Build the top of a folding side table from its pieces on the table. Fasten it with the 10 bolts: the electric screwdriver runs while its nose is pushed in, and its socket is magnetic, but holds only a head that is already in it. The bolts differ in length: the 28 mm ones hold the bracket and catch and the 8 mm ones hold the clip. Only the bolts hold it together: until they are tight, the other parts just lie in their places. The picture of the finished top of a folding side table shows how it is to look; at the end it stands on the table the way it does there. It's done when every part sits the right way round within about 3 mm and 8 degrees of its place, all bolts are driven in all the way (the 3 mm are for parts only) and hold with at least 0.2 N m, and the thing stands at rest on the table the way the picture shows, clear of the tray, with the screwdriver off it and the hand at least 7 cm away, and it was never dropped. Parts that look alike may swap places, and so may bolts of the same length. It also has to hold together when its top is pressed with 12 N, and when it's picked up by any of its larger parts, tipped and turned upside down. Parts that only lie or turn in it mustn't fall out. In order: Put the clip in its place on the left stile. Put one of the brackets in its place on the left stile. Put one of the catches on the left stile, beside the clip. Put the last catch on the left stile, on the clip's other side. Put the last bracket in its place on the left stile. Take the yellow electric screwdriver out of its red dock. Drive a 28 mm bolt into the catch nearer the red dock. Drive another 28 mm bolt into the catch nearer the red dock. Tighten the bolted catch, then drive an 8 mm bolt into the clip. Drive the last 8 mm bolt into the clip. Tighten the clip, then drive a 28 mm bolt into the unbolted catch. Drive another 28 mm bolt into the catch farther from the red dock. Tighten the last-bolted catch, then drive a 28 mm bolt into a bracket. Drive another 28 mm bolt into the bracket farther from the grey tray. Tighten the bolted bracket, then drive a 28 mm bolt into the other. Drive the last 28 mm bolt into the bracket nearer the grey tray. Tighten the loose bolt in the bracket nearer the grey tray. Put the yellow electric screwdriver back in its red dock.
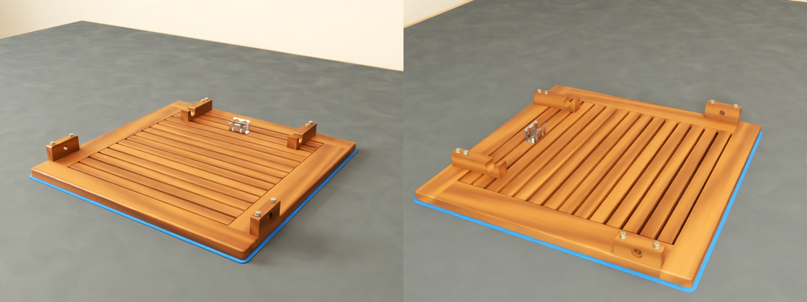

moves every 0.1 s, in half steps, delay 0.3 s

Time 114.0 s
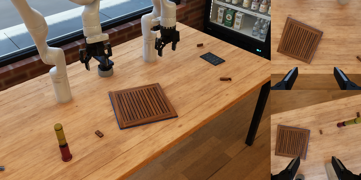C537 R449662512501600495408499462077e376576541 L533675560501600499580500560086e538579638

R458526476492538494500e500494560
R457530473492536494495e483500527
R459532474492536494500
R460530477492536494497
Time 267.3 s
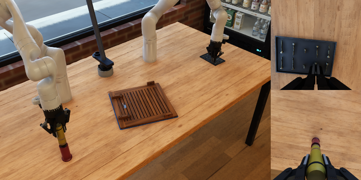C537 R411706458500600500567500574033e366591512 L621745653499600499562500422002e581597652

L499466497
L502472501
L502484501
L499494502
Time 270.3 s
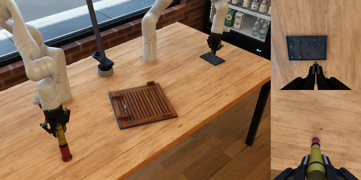C537 R411706458500600500567500574033e366591512 L618730651495600496550499414002e572589655

L472490476488534507500
L469492472488536507500
R500498500 L468494474486536507500
R500492500 L465498470486536507500
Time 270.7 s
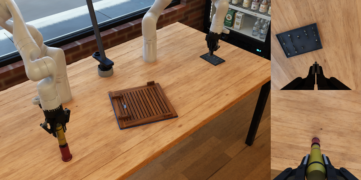C537 R411706458500600500567500574033e366591512 L612728645488599491526495404002e571588659

R500480500 L466500473485536504500
R500460500 L465500472484536506500
R500444500 L468500474484536506500
R499434502 L469500472482536505500
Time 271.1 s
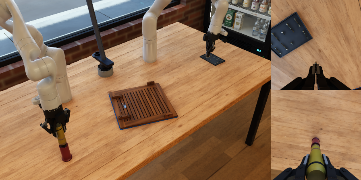C537 R411706459500600500567499574033e366591512 L605727639481597486501486401002e571588663

R499430502e499486526 L470498470483534503500
R500430500 L470498470483534503500
R505434504 L470498470481534502500
R517444515501500498500 L469500472479534501500
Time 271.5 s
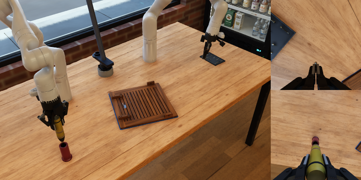C537 R411695459500600500567500574033e367587517 L599727634474595481475474407002e573589667

R531456528502500496500 L467500471479534501500
R547472545504500497500 L467502471479532501500
R561484558504500495500 L468502474479532501500
R570492567504500495500 L471500473478532500500
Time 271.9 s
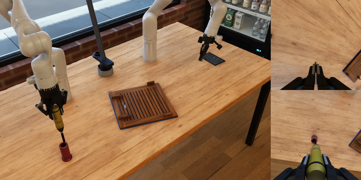C537 R413682461502600501568499574033e367585522 L592727627467591476454462420002e575591670

R569494568505500494500e516490518 L473498474479532499500
R572494572505498494500 L472500476479530499500
R571496574505500494500 L472500476477530498500
R575498575506500492500 L471500473476530500500
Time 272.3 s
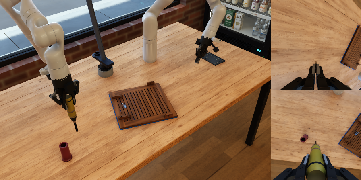C537 R424679471504600503568495573033e371581527 L587727622461588472439453437002e579593674

R572500572505500494500 L471496473477530498500
R575498571505500494500e517496506 L472496471477528498500
R580494574505500494500 L471498473475526497500
R579494571506500492500 L468500474475528497500
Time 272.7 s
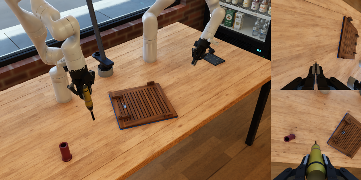C537 R441679488509599507567489573033e375579531 L580727616455583467425445464002e583597678

R577496570506500492500 L467500476475528497500
R571496569505500494500 L469500472473528496500
R571496569505500494500 L470500470473526496500
R570498567505500494500 L470498470471526495500e532540526
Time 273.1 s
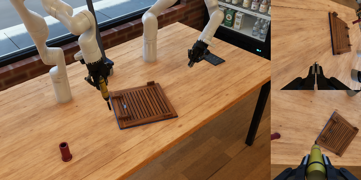C537 R458678503514598511566483573033e380578532 L574726610450578463419443490002e587601682

R572498567506500492500 L471498473471526495500
R571498569506500492500e528506489 L469498472470526493500
R572498572504500491500 L469500472470524493500
R574498573503500493500 L470500475469524494500
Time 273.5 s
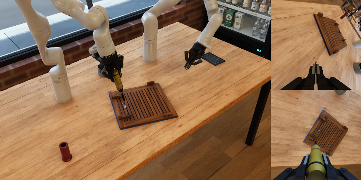C537 R473678518518597514566478572033e386578532 L568726604444572458418446517002e593608686

R576494574505498494500 L473500474469524494500
R576494569506500492500 L470500475470524493500
R576494569506500492500 L468500474469522492500
R577494572504500491500e551512491 L468500474469520492500
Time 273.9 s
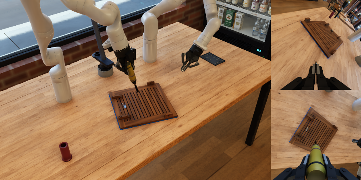C537 R486678531522596517565473571033e394579530 L562726599440566454420455540002e600618691

R577494572505500494500 L470502475469520492500
R576494569506500492500 L469504472469520492500
R574494568506500492500 L469504472469518492500
R569498568504500491500 L471502473470516493500
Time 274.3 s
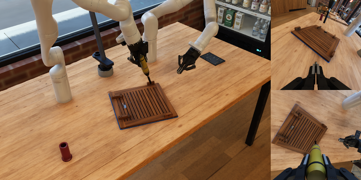C537 R504677548527594521563466570033e405582528 L555726592436558450427473563002e606629694

R566500567503500493500 L475498477475514492500
R555506557503500495500 L480492482481512493500
R543510545503500495500 L482488487486508496500
R529516527 L489488490
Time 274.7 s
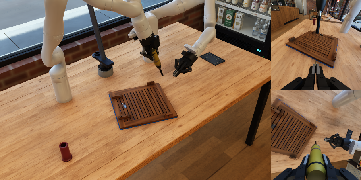C537 R519677562531592524561461569033e417585529 L549727586432551447435493576002e611642695

R519518516 L494490495
R508516506
R505508504 L500498500
hold
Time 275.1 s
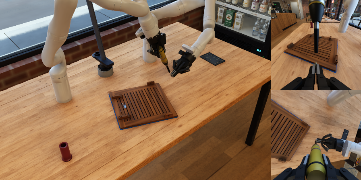C537 R527679570533591526560459569033e426588531 L546725584431548446439501579002e613646694

L502498501
hold
L500500500
hold
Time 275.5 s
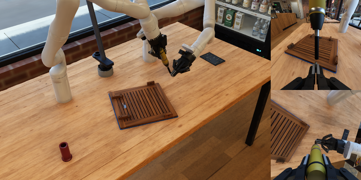C537 R528682571534591526560458568033e428588531 L545724584431549446439501579002e613646694

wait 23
R504500500
R506502501
R507506503
R505506504502504501500
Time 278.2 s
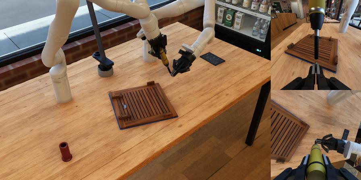C537 R528682571534591526560458568033e428588531 L545724584431549446439501579002e613645694

R503504504505512503500e504504497
R502500501509520504500
R500500500510526507500
R500500500512532508500
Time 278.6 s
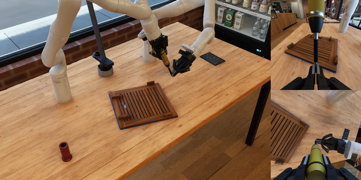C537 R530683572534591526562458567033e429589531 L545724584431549446439501579002e613645694

R499500502511534510500
R499500502511534510500
R500500500511534510500
R502498501512534508500
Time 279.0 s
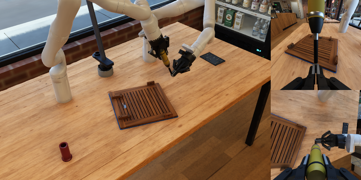C537 R530684572534590526576457549033e429589532 L546724584431549446439501579002e613645694

R502498501514534509500
R502498501514534509500
R500498500511534510500
R500496500512534508500
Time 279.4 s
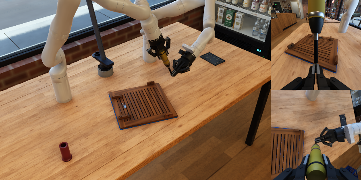C537 R530684571534590525587459528033e429587536 L546724584431549446439501579002e613645694

R500498500512534508500
R500498500512534508500
R500498500512534508500
R500500500512530508500
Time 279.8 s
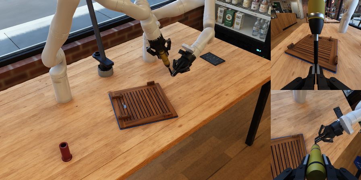C537 R530684571534591525593464502033e429586539 L545724584431549446439501579002e613645694

R500500500508522506500
R500500500503512504500
hold
hold
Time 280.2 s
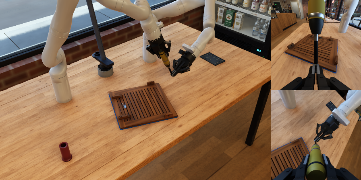C537 R530684571534591525593472475033e428585542 L546724584431549446439501579002e613646694

hold
hold
hold
hold
